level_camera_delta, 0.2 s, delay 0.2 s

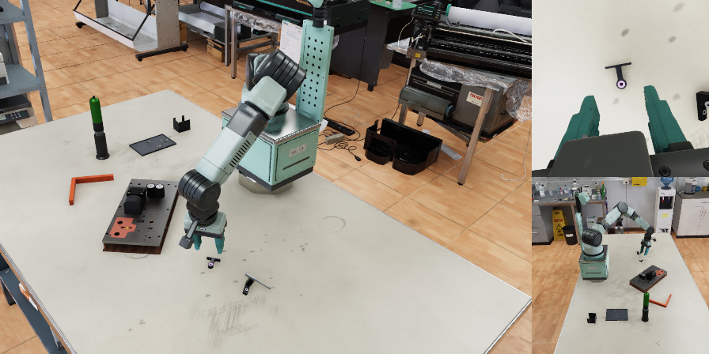R -105 847 972, 6 96 26, 98 -1 -20, 49. Camera 933, 3 54 84, 100 -5 0

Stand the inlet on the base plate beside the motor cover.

R502501510468500507500
